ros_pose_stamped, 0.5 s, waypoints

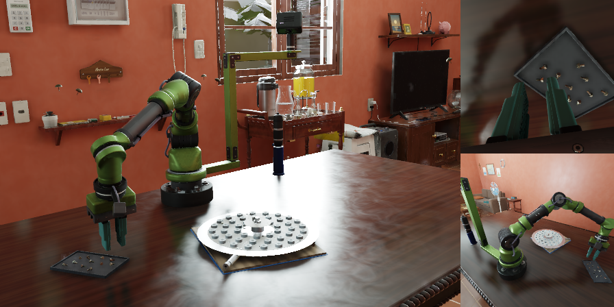R 304 -391 820, -21 6 -98, -6 -100 -5, 24. Camera 1256 -786 1228, -77 60 -21, 62 79 -3
pose: {position: {x: 0.3041, y: -0.3910, z: 0.8198}, orientation: {x: -0.993, y: 0.028, z: 0.108, w: 0.028}}
gripper: {position: 0.0242}

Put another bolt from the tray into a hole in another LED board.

pose: {position: {x: 0.2992, y: -0.4202, z: 0.7987}, orientation: {x: -0.983, y: 0.168, z: 0.066, w: 0.011}}
